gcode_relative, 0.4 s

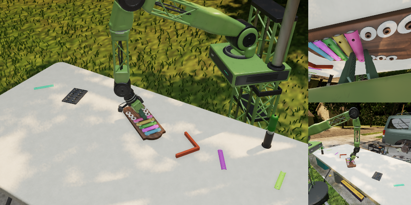R 623 126 21, -45 6 -89, 26 -95 -20, 22. Base. Camera 870 1469 1123, -18 -79 -59, -98 21 1

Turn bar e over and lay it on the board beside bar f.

G91 G1 X0.0 Y0.0 Z3.9 A0.0 B0.0 C0.0 S37.4
